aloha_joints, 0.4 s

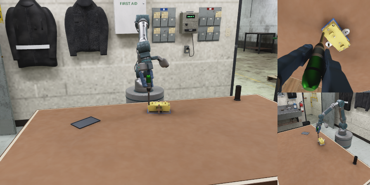R joints -21 7 114 13 43 -36, 487 215 184, 21 25 -95, -75 66 1, 30. Torso joints 17. Base. Camera 1818 651 550, -89 -35 -28, -36 93 -2
[-0.364, 0.124, 1.992, 0.233, 0.744, -0.634, 0.33, 0.017, 0.000, 0.000, 0.000]

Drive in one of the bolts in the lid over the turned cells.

[-0.367, 0.128, 1.998, 0.226, 0.736, -0.627, 0.00, 0.017, 0.000, 0.000, 0.000]
